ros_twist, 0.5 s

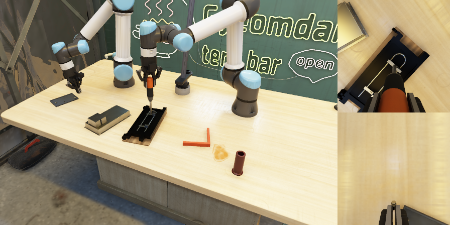R 353 -563 61, -8 21 -97, 100 1 -7, 2. L 379 -30 230, 0 -1 -100, -76 64 -1, 35. Camera 1407 564 811, -76 -36 -54, -43 90 0

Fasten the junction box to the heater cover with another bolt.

right_twist: {linear: {x: -0.030, y: 0.173, z: 0.023}, angular: {x: 0.54, y: 0.12, z: 0.17}}
right_gripper: {position: 0.002}
left_twist: {linear: {x: 0.000, y: 0.000, z: 0.000}, angular: {x: 0.00, y: 0.00, z: 0.00}}
left_gripper: {position: 0.025}
